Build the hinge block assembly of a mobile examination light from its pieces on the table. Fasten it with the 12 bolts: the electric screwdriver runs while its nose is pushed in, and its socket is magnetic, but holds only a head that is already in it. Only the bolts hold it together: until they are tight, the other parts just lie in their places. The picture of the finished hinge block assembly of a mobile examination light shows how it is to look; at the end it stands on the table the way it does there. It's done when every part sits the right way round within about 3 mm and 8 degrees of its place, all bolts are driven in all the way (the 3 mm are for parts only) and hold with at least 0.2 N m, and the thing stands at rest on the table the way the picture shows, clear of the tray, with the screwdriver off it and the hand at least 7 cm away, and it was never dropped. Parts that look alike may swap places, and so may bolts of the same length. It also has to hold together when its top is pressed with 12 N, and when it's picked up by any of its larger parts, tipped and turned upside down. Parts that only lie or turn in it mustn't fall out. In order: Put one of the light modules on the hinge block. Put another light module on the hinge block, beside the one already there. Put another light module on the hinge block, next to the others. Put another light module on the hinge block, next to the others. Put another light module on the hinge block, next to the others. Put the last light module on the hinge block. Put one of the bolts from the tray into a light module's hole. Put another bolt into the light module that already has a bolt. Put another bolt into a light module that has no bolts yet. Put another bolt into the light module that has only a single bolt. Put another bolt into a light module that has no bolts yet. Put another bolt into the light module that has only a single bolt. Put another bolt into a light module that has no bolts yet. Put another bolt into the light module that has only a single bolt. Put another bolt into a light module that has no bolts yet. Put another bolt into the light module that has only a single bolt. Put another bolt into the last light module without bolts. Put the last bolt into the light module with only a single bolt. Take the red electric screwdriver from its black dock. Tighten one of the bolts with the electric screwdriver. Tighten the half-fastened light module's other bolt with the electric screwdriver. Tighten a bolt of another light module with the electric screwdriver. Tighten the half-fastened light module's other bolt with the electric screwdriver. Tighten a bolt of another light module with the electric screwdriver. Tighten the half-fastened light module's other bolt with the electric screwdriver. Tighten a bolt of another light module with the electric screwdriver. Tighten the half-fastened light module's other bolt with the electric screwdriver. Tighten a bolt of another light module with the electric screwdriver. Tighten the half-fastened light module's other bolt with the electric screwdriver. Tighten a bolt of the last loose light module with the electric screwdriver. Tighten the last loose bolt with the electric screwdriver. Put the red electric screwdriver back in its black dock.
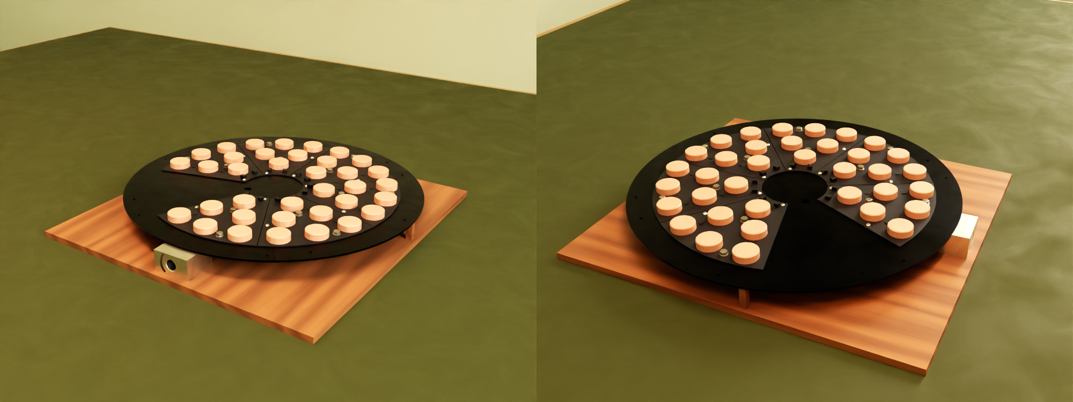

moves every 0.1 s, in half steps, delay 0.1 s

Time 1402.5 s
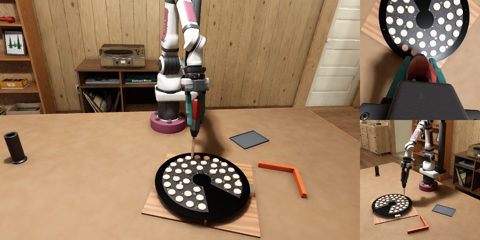C528 R516589414507596474405499469032

hold
hold
hold
hold
hold
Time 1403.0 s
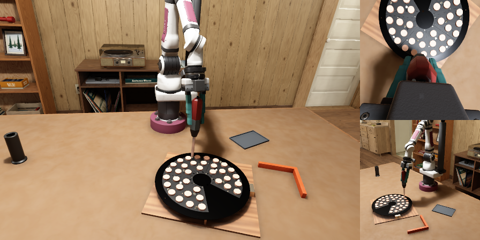C528 R516589414507596474405498469032

hold
hold
hold
R502512501
hold
